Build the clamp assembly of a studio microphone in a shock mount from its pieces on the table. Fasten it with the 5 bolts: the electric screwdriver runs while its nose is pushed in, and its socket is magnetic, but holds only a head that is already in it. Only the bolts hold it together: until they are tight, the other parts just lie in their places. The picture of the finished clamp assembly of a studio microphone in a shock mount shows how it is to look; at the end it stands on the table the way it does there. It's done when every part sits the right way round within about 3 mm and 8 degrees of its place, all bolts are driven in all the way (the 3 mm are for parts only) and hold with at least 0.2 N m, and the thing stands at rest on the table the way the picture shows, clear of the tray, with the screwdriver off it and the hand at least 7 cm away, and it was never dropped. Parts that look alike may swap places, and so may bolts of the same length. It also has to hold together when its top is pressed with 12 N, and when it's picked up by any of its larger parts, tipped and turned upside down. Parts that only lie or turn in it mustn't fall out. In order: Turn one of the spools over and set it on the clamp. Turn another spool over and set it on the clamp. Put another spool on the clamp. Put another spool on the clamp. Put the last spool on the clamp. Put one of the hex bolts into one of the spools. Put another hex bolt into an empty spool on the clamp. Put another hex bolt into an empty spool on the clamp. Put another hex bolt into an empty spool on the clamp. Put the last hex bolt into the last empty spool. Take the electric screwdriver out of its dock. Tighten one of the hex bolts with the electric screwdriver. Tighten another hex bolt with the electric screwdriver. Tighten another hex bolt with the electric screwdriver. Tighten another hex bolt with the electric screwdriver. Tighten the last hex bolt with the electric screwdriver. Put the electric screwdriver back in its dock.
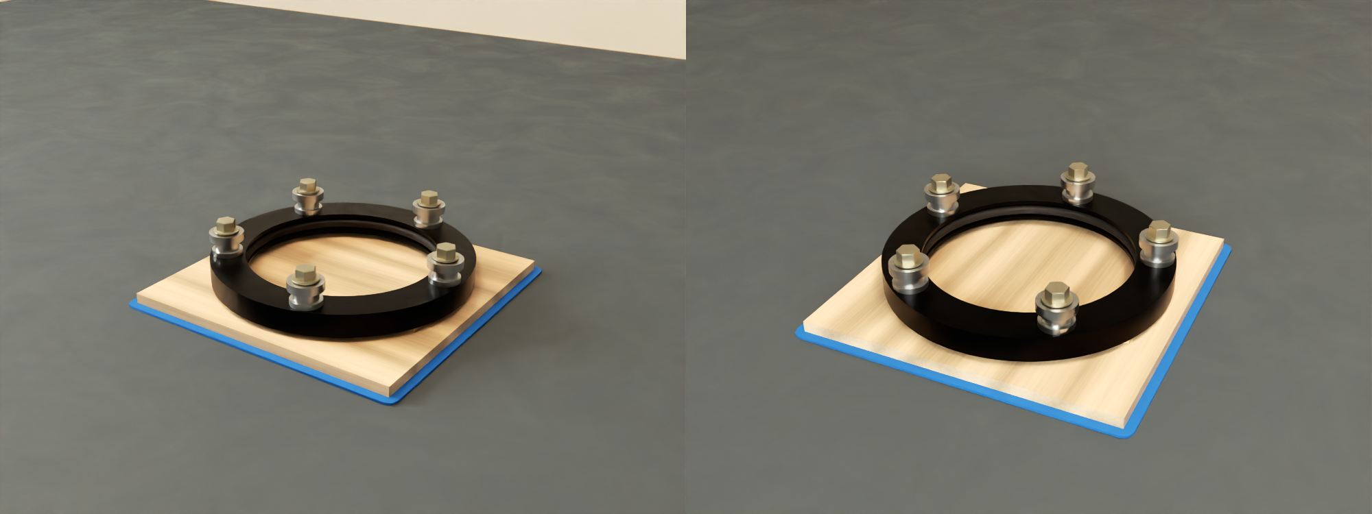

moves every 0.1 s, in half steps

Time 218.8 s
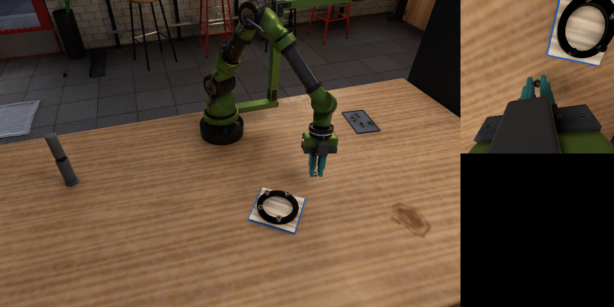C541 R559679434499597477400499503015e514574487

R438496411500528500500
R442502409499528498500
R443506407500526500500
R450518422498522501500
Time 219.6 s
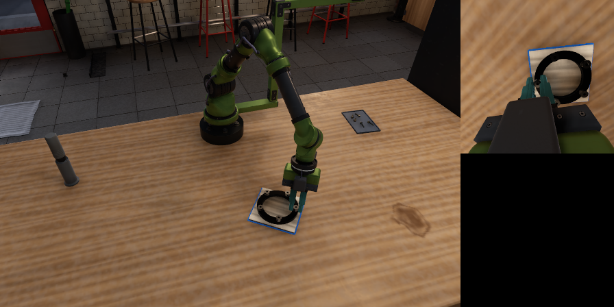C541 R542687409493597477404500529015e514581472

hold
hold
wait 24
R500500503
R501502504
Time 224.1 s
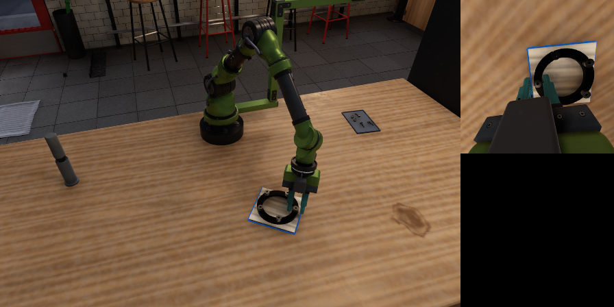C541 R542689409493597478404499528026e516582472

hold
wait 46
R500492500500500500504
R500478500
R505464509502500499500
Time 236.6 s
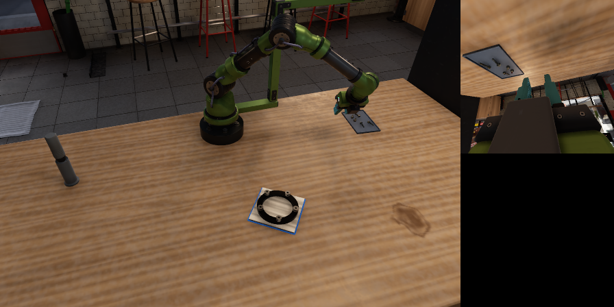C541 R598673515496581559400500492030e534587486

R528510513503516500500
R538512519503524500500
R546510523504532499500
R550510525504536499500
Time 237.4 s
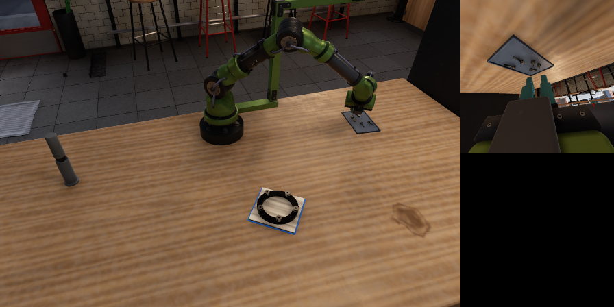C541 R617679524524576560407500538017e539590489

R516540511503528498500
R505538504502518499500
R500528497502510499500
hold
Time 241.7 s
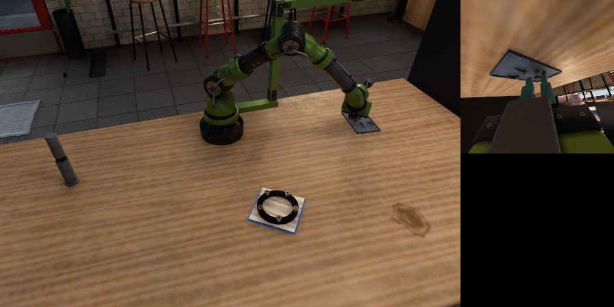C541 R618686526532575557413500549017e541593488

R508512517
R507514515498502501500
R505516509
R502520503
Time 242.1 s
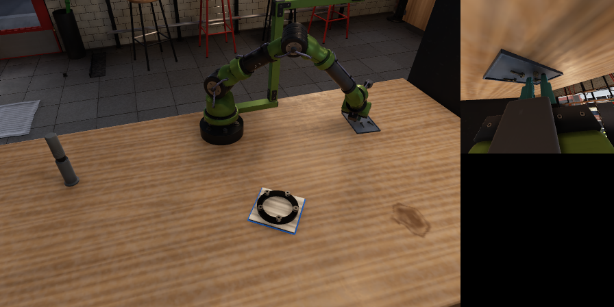C541 R620690529532576557413500549017e543595489

R500516500500500500490
R500508500
hold
hold
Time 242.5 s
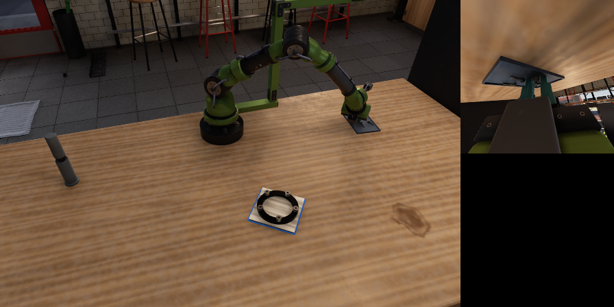C541 R620692529532576557413500549016e544596489

hold
hold
hold
R500500500500500500496
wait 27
R500490500
R499476498
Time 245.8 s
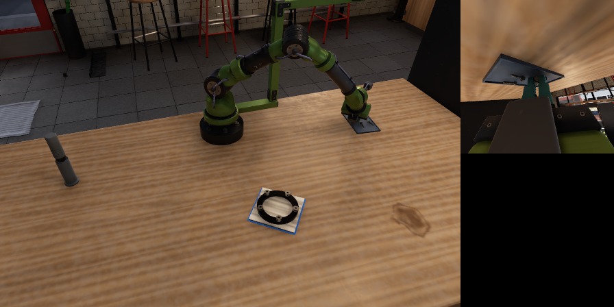C541 R620690529532576557413500549011e544596489

R491462492498500501500
R481456482495500504500
R466458456486500508500
R448464434477502513500
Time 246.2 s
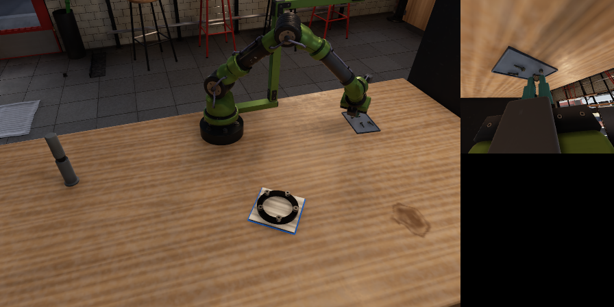C541 R614681522530581551413500550011e538588492

R437474420472502517500
R431484414470502521500
R430490413469502522500
R428494414468502520500
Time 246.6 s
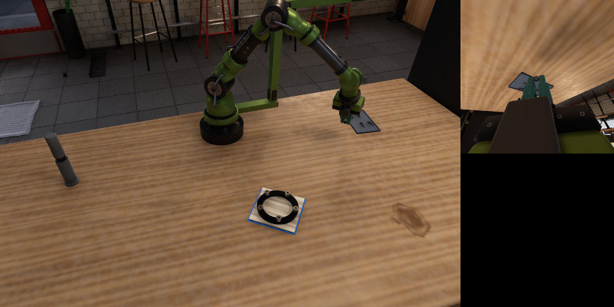C541 R601678506520592534414500551011e529578497

R428496414468502520500e469476512
R428496414468502520500
R428496411469502522500e474484502
R428496411469502522500
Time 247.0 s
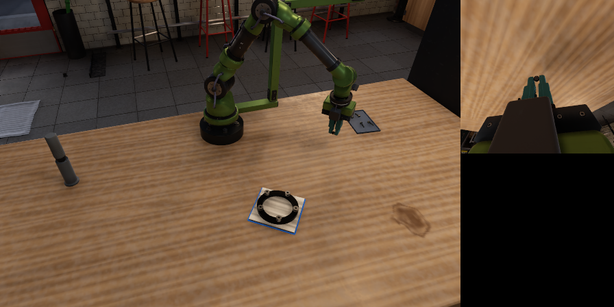C541 R586677487507599511415500553011e522574499

R429496408469504522500
R427496410469504522500
R427496410469502522500
R430492410469502522500e488496494
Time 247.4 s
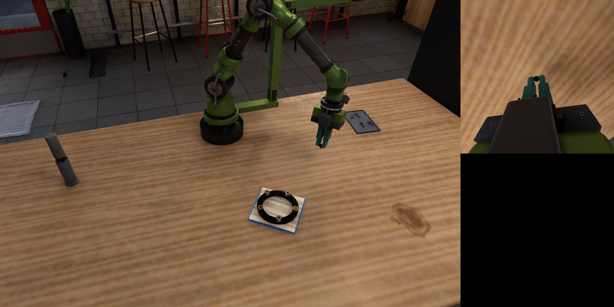C541 R569675465490598485417499555011e519572500

R432492409469502522500
R430494410469502522500
R430496413469502522500
R430494413469502522500
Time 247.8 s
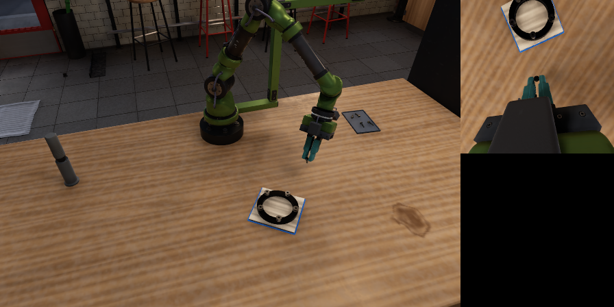C541 R554674446474590464418499557011e519572499

R430500413470502521500
R435508414470502521500
R445520426475502517500
R458530446485502509500
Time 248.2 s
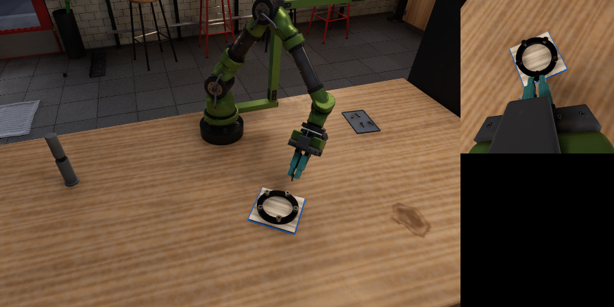C541 R541677429463577449419500559011e524575497

R475534468494500505500
R490532487497500502500
R500522497
hold
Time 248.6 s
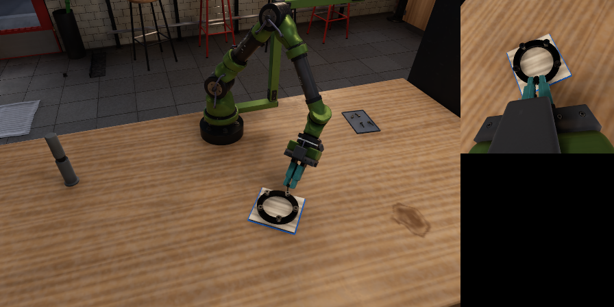C541 R539682426461576447419499559011e529579495

hold
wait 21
R500502500
R499506498
R499508498
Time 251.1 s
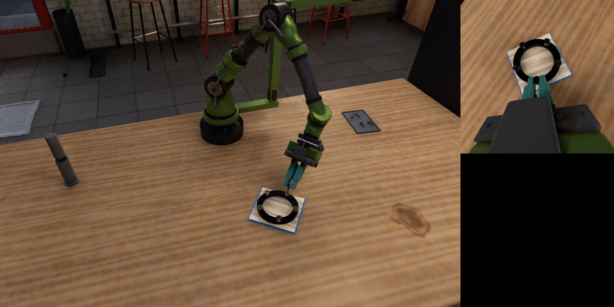C541 R539683426461576447419500559011e529579494

hold
R500504500
hold
R500502500
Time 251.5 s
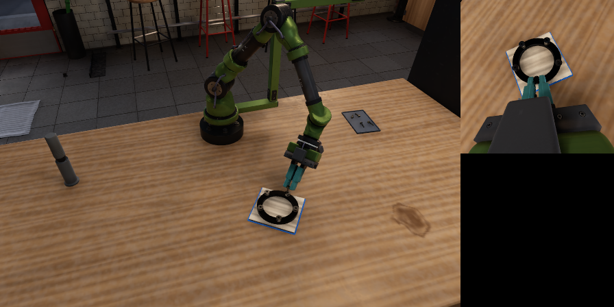C541 R539684426461576447419500559011e530580494

R500502500
R500504500
R500504500
R500504500
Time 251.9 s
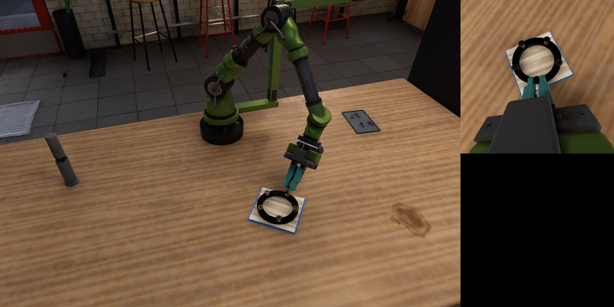C541 R539685426461576447419499559011e530580494

R500506500
R500508500
R500508500
R500508500
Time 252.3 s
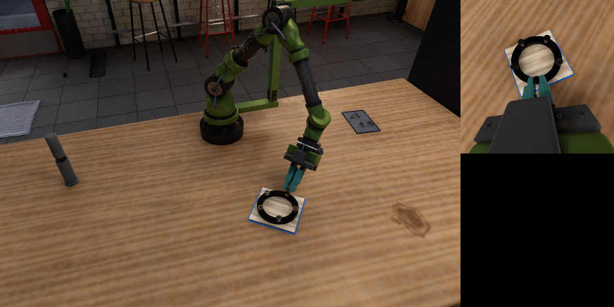C541 R539686426461576447419500559011e531581494

R500506500
R500504500
hold
hold
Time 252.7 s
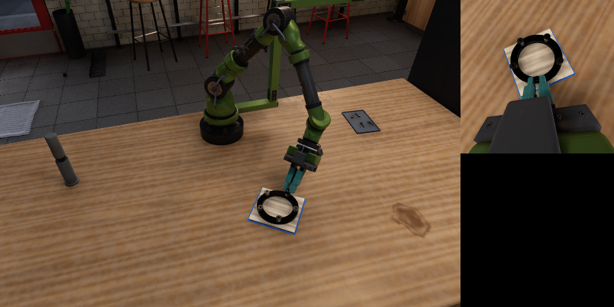C541 R539687426461576447419500559011e532582493

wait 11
R500500500500500500515
R500500500500500500509
hold
hold
hold
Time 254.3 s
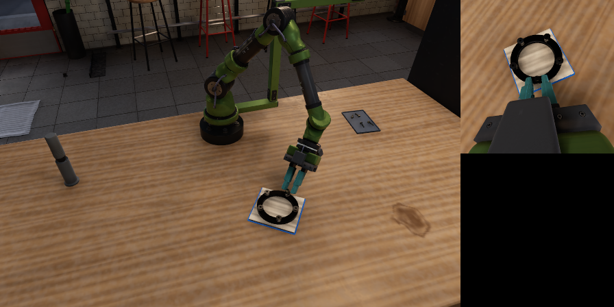C541 R539687426461576447419500559020e532581493

hold
hold
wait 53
R502494503500500500497
R506480508500500500507
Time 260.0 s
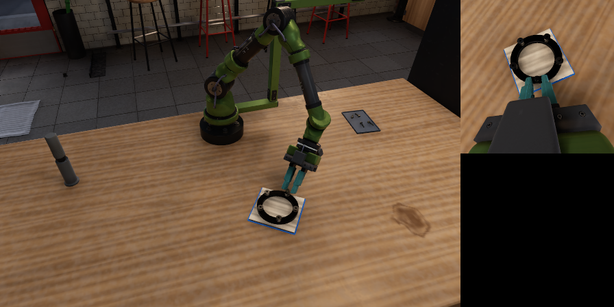C541 R539687426461576447419499559020e532581494

R514466517503500498500e472478507
R526456533508498494500
R541456552515496491500
R555468574523496484500
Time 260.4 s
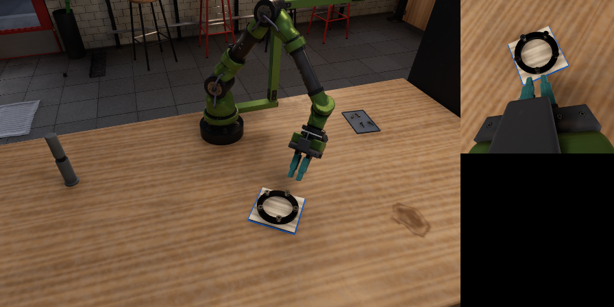C541 R544678434466580451418500557017e524575496

R565480586528496481500
R570488590531494478500
R572492593532494480500
R571494594532494480500
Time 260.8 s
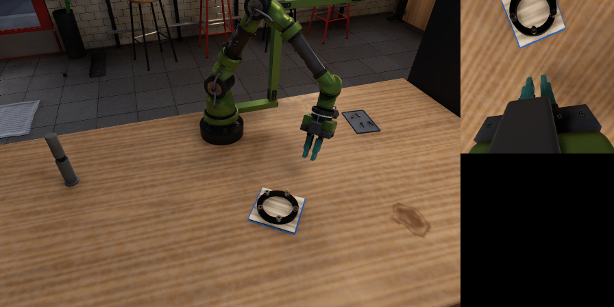C541 R557675450478592467416500554017e518571499

R570496593532494480500
R570500590534494479500
R568506591534494479500
R567508592534494481500
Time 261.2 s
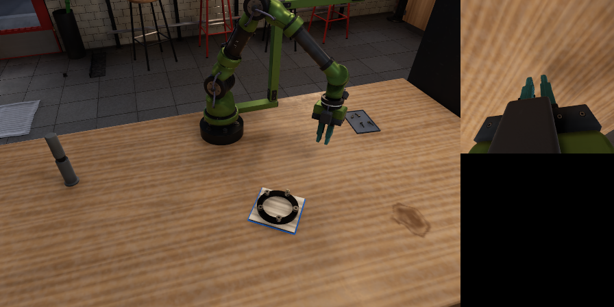C541 R574674473495600492413500550017e517571499

R568508594534494481500
R572508593534494481500
R572506593534494481500
R572508593534496481500
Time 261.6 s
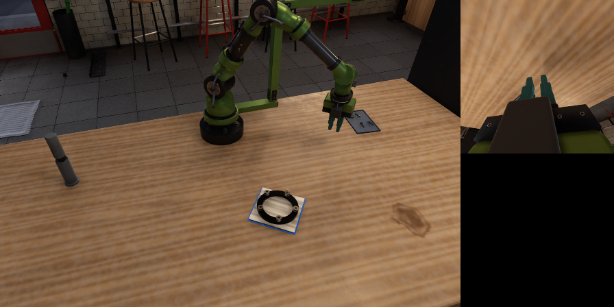C541 R589676493508598517411499545017e522574496

R572508593535496480500
R571508592536494482500
R570508590535494483500
R570510590535494483500
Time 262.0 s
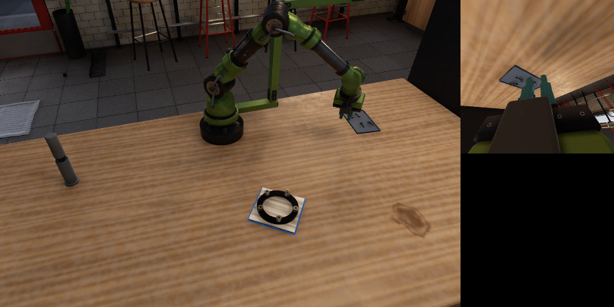C541 R602677511518590539409499542017e530581491

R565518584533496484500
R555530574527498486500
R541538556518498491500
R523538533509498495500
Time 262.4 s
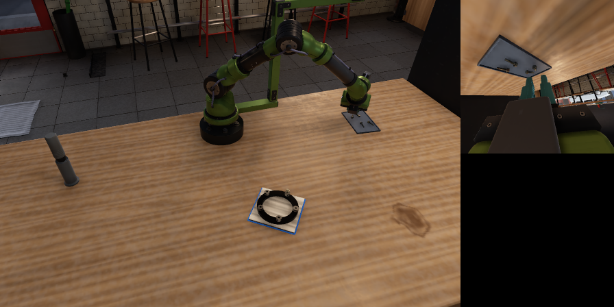C541 R616682530525577559408500538017e540592486

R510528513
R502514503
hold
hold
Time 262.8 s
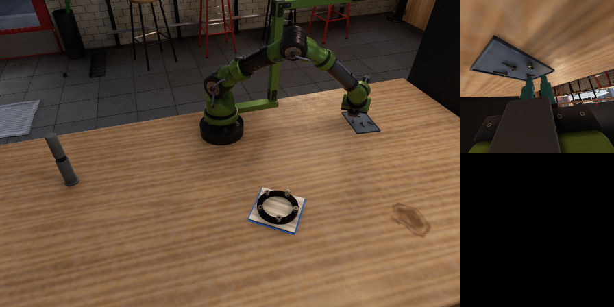C541 R617686531525576561408500538017e542595485

hold
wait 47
R502500499500498500503
R506498501500494500500
R510498500500488500500
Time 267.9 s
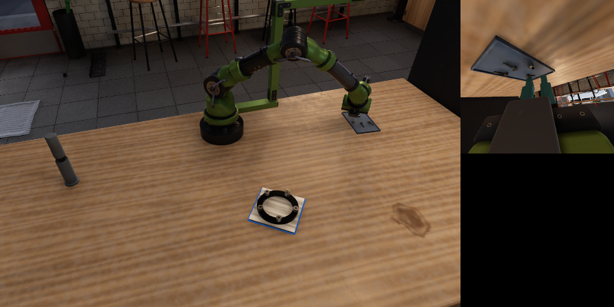C541 R617686531524576561407500536017e543596485

R513496500500478500500
R514494499500470500500
R517492502502466499500
R516492505502466499500
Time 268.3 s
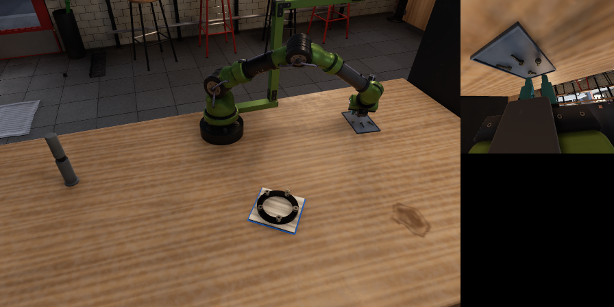C541 R621685531511575565401500517020e548602486

R516492505500466500500
R518492506500464500500
R517494509500464500500
R515498509500466500500
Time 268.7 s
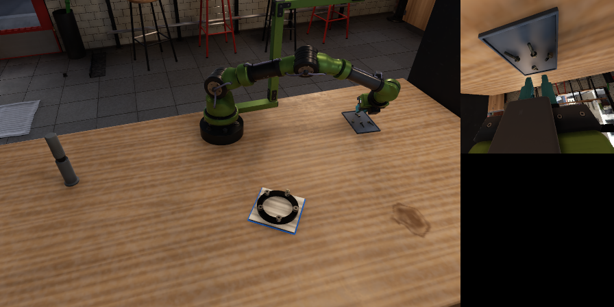C541 R624683532494575565400500490020e555613491

R511506507500468500500
R505512504500472500500
R501516502500482500500
R500516500500490500500e509536508
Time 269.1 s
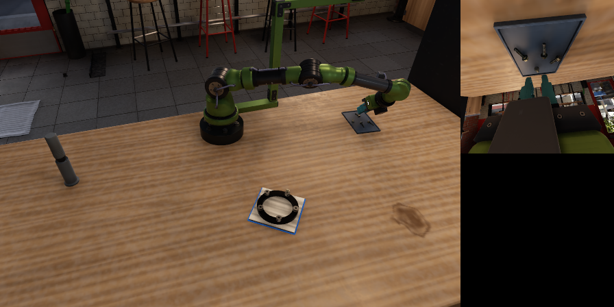C541 R626685533481576563404500471020e561626498

hold
hold
hold
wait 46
R500500503
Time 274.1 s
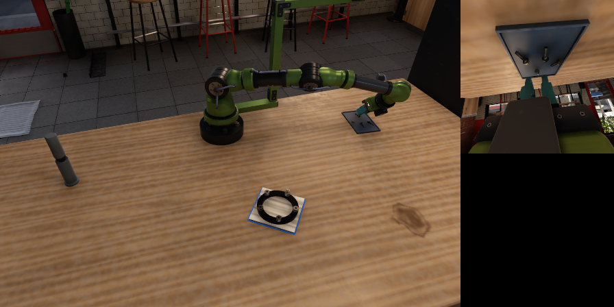C541 R626686533480576562405500469020e561629498

R497506510
R492510516
R492514516
R494514512
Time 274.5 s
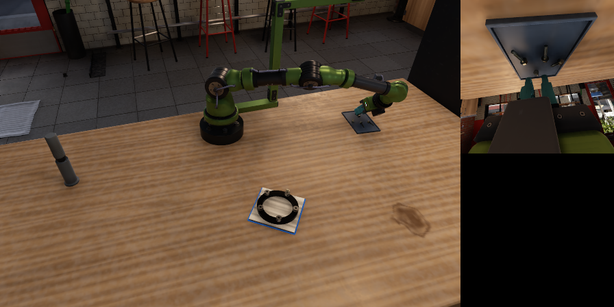C541 R624688536480575562405500469020e561627498

R498516507
R500518503500498500487
R500514500
R500506500500500500500
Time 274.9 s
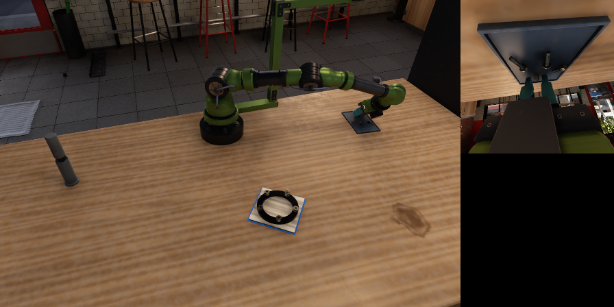C541 R624692537479575562405500468020e561629498

hold
hold
hold
R500500500500500500496
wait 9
Re502496509
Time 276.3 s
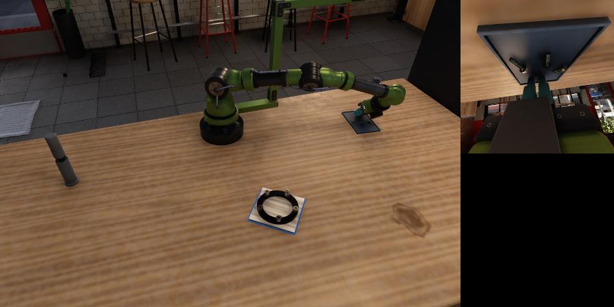C541 R624692537479575562405500469011e561629498

hold
hold
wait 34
R500498500
R500486497
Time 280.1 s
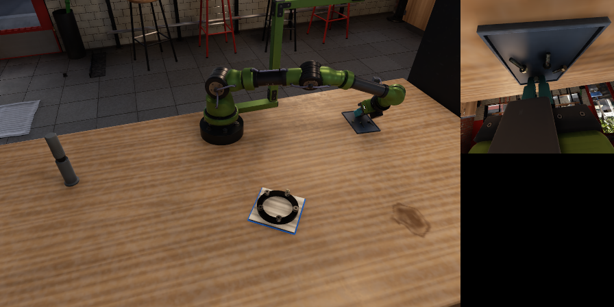C541 R624692537479575562405500469011e561628499

R498470494e495482486
R488458481497502500500e484460467
R477454467493504498500
R462458441484508495500
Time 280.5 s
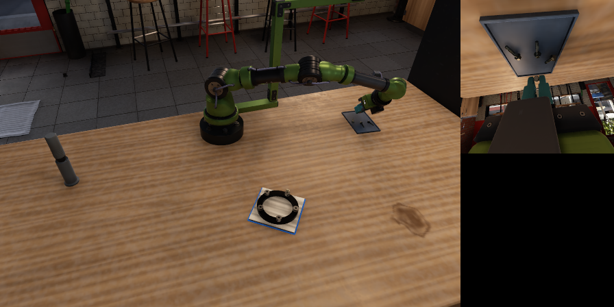C541 R622684533481577561405500470011e558619493

R446466421475512494500
R439478408469514493500
R438486404468516495500
R439492403468516495500
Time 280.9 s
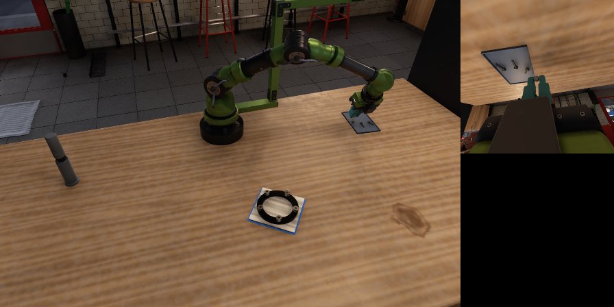C541 R610678514492589545402501480011e543596486

R441494404469514496500
R441494404468514497500
R439494403468516497500
R438494404468516497500
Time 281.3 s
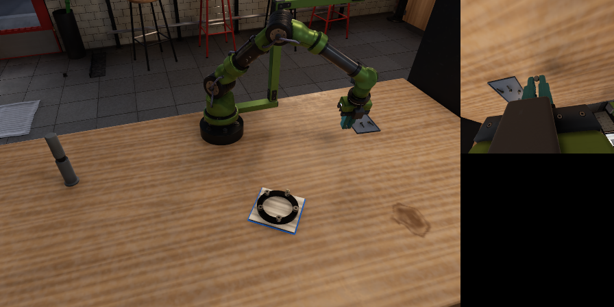C541 R597677494499597523400501492011e530583487

R438496404467516500500
R438496404466516501500
R437496402466516501500
R437494402466516501500
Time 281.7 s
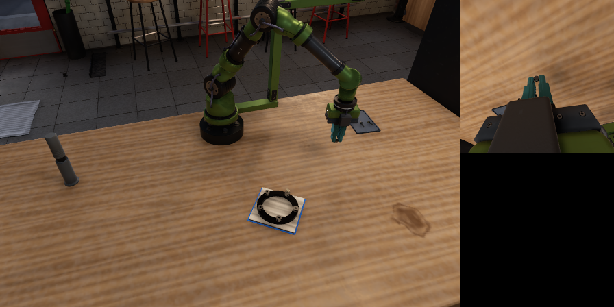C541 R583676473501600499400501504011e521575491

R437494402467516503500
R435494401468516505500
R434496399466516506500
R435496401466516506500
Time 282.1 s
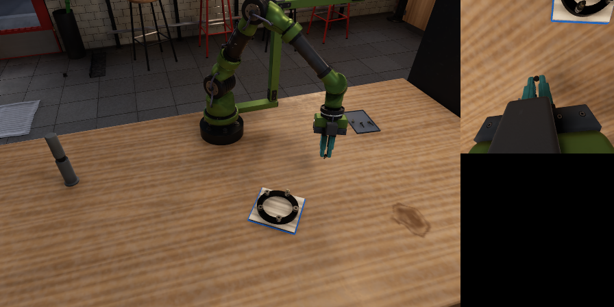C541 R569675451497597475401501516011e516572493

R437496402466516506500
R435498404466516509500
R433502405467516510500
R436504405467516510500
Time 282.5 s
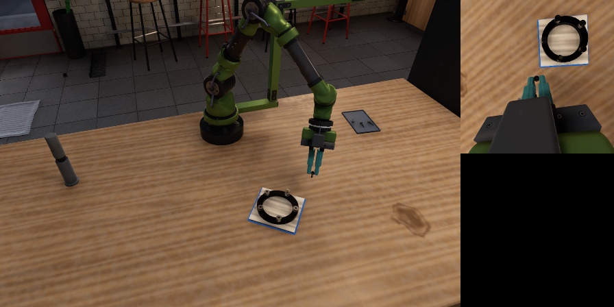C541 R555675430487587453404501527011e517573493

R437508407469516509500
R449520421478510507500
R462530438486506505500e527526469
R479534463
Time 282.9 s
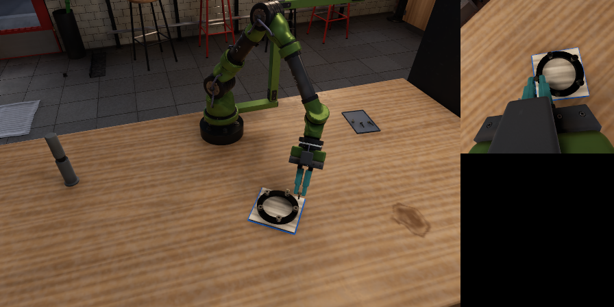C541 R544679413478578441406501535011e523577488

R493530488
R499518498
hold
hold
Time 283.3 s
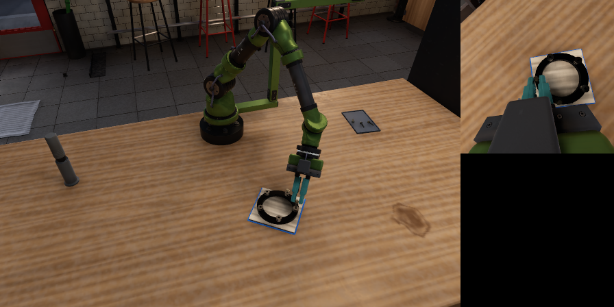C541 R543683411478577440407501536011e525580486

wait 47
R500502500
R500506500
R500506500498500501500
R500504500
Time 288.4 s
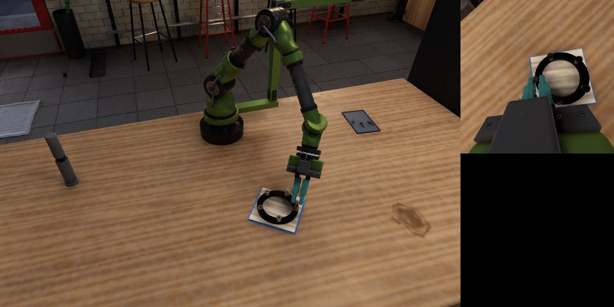C541 R543684411478577440406501535011e526580486

hold
R500502500
R500504500
hold
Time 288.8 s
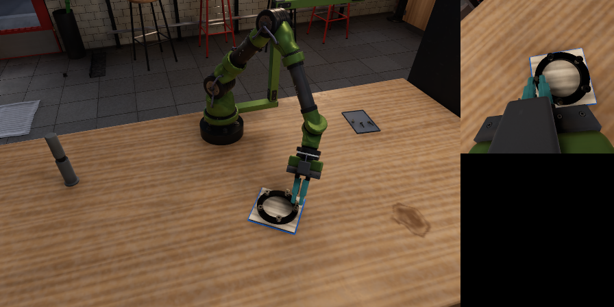C541 R543684411478577440407500535011e527581486

R500502500
R500504500
R500506500
R500506500
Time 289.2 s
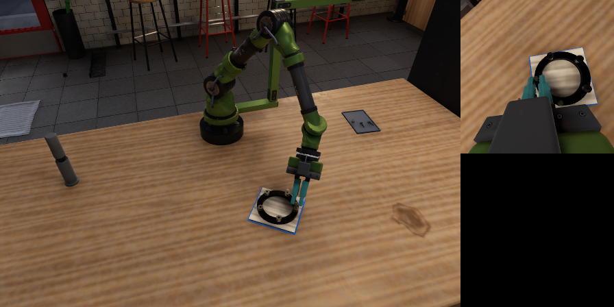C541 R543685411478577440407500536011e527581486

R500508500
R500508500
R502506499
R502506499
